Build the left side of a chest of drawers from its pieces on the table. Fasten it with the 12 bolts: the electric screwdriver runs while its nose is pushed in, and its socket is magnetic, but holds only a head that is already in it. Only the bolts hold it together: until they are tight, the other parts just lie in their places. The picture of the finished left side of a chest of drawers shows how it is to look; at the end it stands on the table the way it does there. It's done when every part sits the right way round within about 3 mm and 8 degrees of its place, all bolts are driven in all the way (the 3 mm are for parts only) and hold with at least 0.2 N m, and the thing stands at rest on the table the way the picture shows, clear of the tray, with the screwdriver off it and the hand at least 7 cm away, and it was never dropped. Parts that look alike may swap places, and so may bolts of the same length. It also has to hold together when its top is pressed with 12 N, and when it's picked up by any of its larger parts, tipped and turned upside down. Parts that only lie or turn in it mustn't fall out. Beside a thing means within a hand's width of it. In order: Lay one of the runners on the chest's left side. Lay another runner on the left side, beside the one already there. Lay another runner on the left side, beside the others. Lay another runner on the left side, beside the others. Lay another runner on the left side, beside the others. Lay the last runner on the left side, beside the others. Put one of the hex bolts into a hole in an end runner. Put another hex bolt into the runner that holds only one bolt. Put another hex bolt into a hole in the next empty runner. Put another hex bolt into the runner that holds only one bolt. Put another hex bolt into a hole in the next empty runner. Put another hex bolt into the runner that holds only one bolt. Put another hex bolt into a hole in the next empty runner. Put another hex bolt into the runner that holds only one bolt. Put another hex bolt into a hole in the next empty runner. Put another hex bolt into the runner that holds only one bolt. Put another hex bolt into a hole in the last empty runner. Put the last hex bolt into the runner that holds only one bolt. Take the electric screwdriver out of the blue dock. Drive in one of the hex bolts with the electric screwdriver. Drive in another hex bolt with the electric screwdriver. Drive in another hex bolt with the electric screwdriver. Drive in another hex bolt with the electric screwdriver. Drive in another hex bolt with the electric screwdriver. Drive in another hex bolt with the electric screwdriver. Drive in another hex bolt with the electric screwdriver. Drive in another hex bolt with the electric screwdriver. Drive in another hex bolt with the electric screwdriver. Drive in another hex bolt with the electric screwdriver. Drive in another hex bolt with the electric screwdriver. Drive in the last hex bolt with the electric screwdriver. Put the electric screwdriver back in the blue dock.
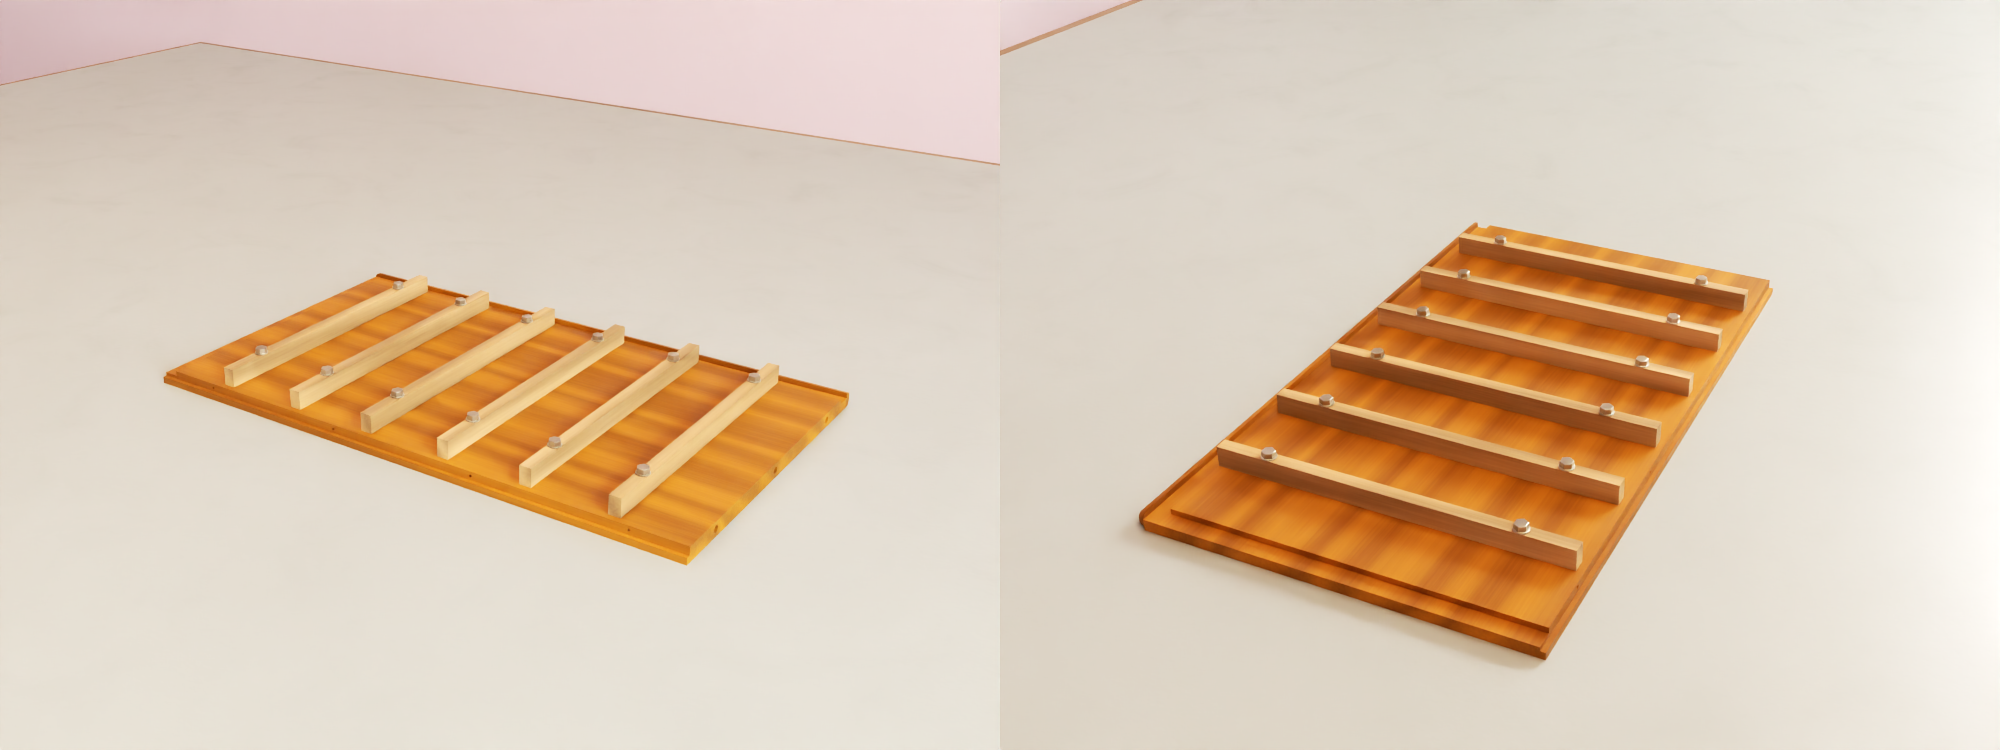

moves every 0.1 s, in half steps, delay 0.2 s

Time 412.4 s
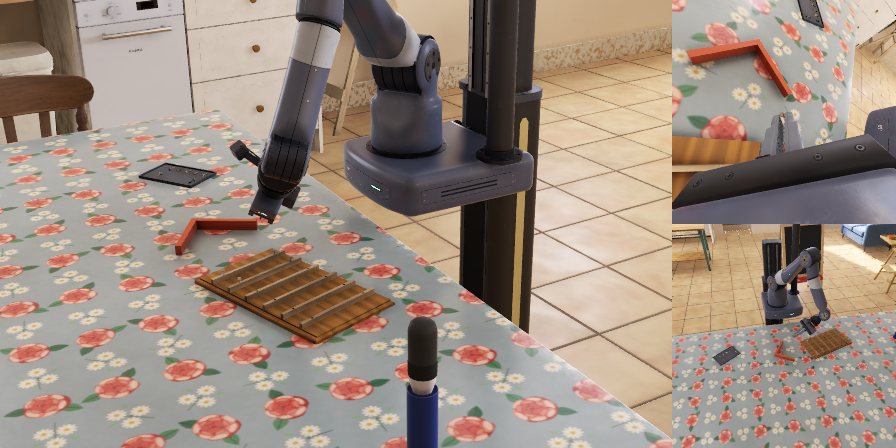C523 R461673672474568569538442572006e493557665

R552498412468516537500
R552500414466518534500
R550500420467520531500
R543508433471518525500
R532520450476514519500
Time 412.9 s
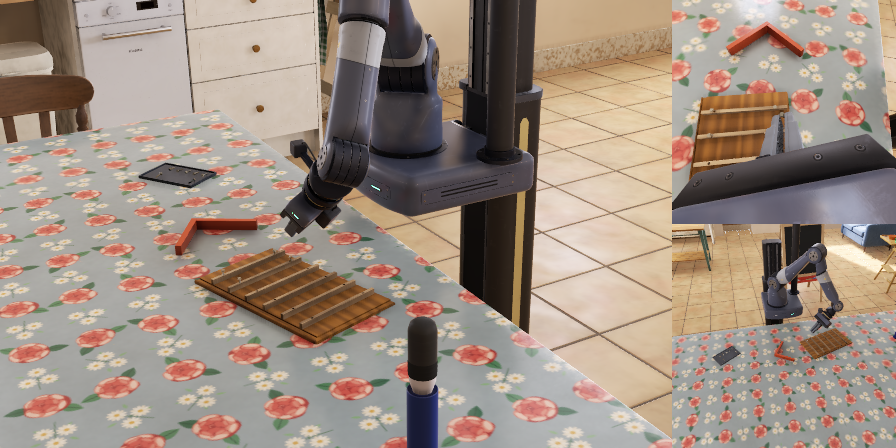C523 R475672647459573554563480575006e509557658

R520530472485508510500
R511534489493504504500
R503528497
R499520502498500499500
hold
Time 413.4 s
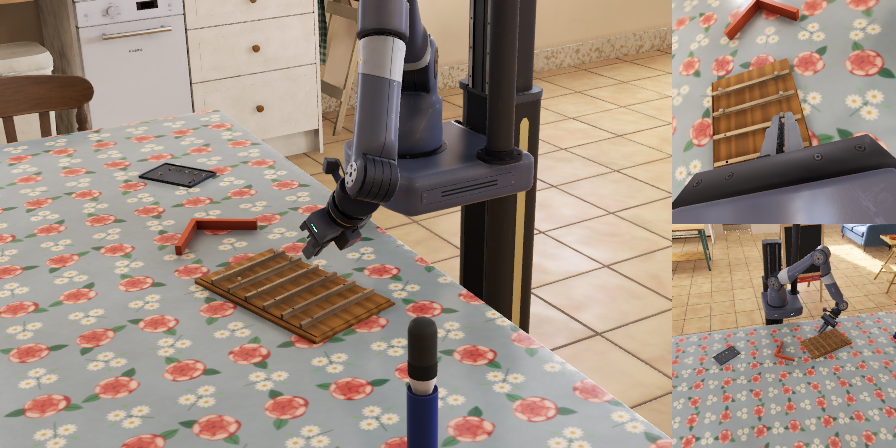C523 R481679637454575548572500570006e516562653

R499502502
R499500502
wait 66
R501500502
R501508504
R498516506
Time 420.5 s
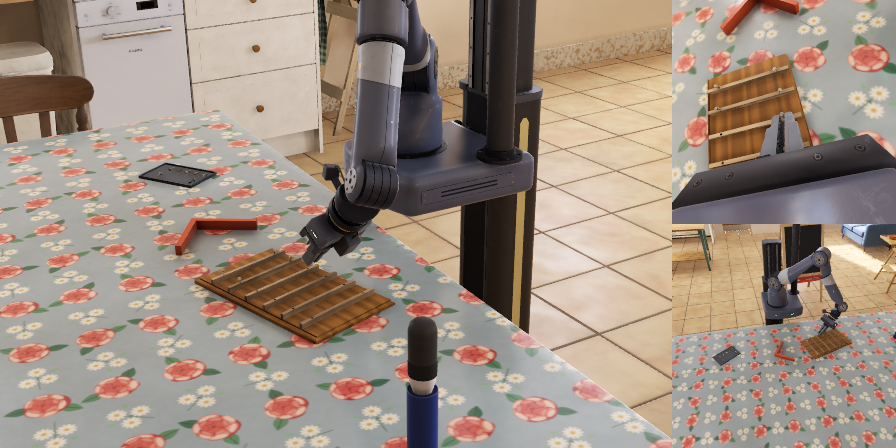C523 R481681637454575547571500570006e515564652

hold
R499502502
hold
hold
hold
hold
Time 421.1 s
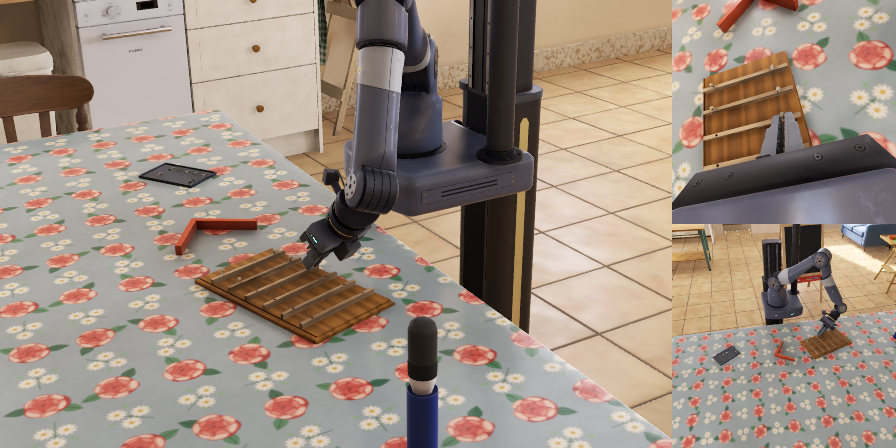C523 R481684638454575547571500570006e515565651

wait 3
R499502502
R500506500
R500510500
R501510502
R499508502
R499506502
R499504502
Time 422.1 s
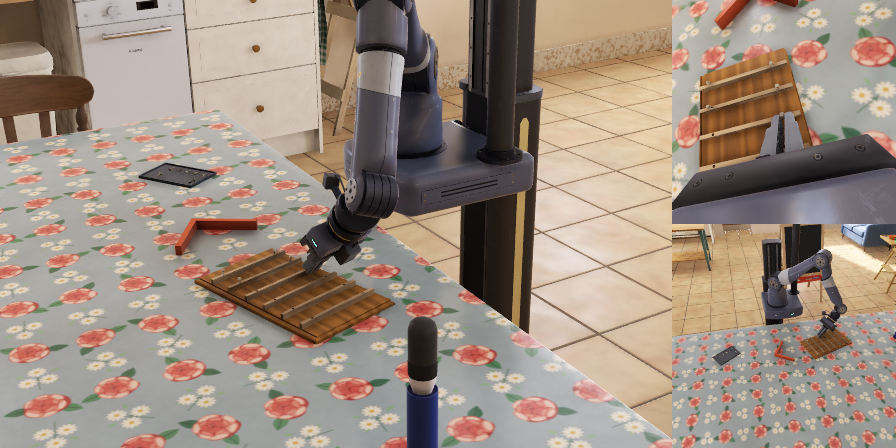C523 R481686638454575547571500570006e515567650

hold
hold
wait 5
R499500502500500500514
R499500502500500500510
hold
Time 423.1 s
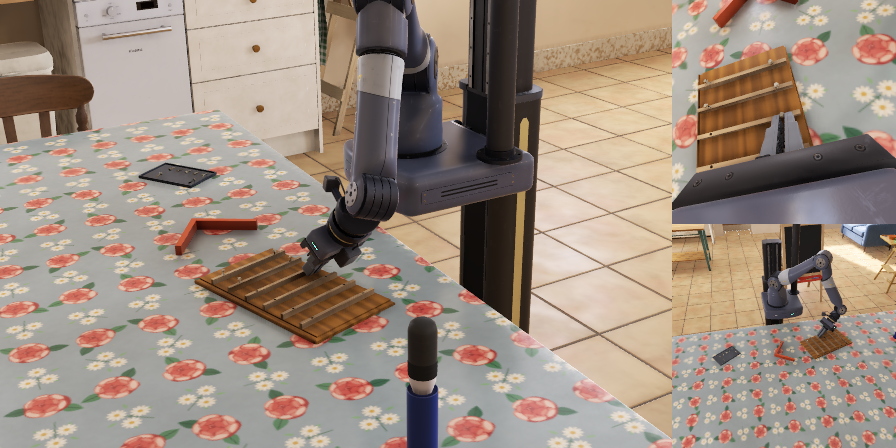C523 R481687638454575547571500570006e515567649

hold
hold
hold
hold
hold
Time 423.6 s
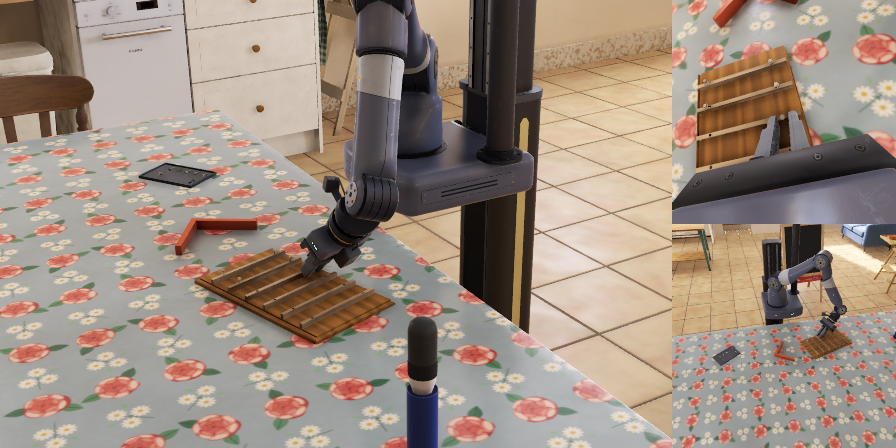C523 R481687638454575547571500570016e515567649

hold
hold
hold
hold
hold
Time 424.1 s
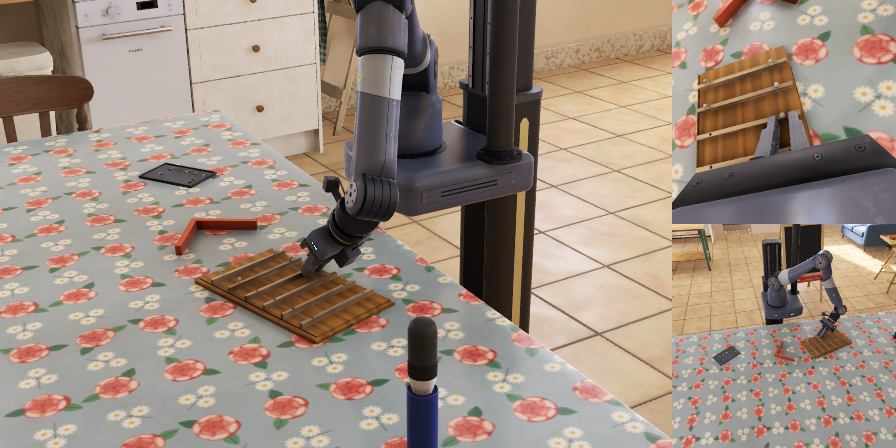C523 R481687638454575547571500570016e515567649

hold
hold
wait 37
R501496502
R501490502
R501478502
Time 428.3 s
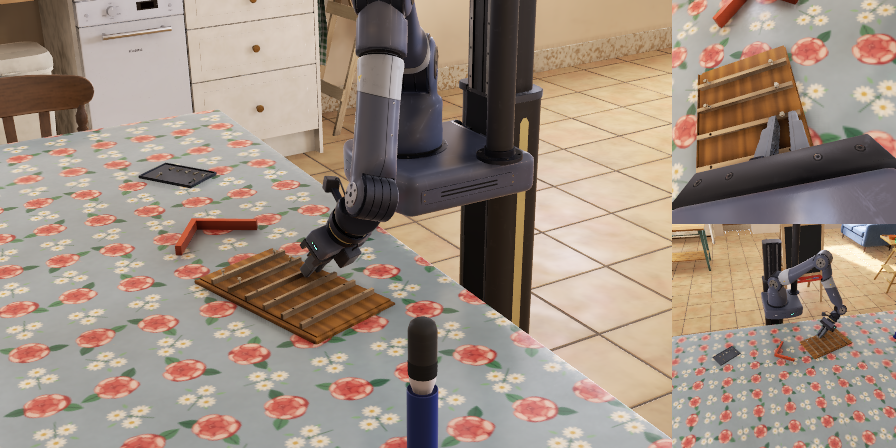C523 R481687638454575547571500570016e515567649

R498464506501498498500
R494454513505496497500
R484454529513492491500
R473464549521488483500
R459478568529482475500
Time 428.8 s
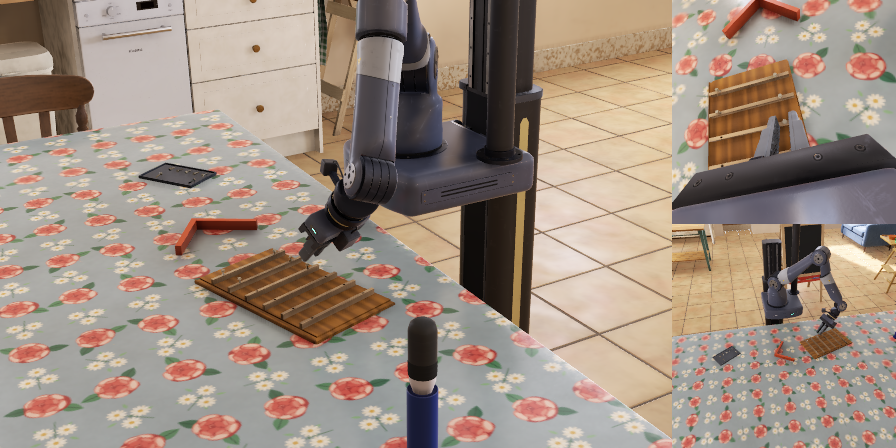C523 R480678640454575548570496572016e515562653

R450488580533478467500
R447494585534478464500
R448496586533480461500
R450500588530482458500
R449500592526484457500
